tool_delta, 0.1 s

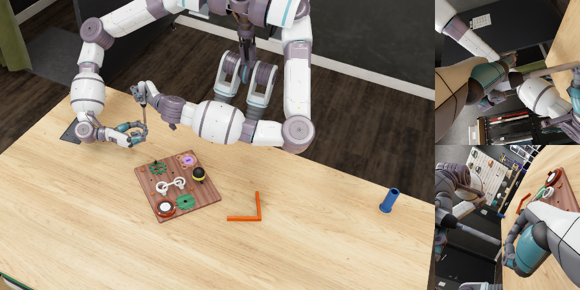R -228 1265 1293, 85 -7 52, 53 8 -84, 0, tips 24 49 133, 28 65 136, 9 55 84. L -298 1105 1295, -95 30 11, -7 15 -99, 0, tips 83 -118 98, 31 -41 81, 7 -45 72. Base. Camera 2149, 4 72 69, 100 -5 0

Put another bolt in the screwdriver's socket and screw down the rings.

R500500500500500500500t500503498i500499499m500499501 L507501500500501500500t501500500i500497497m501496497 B500500500
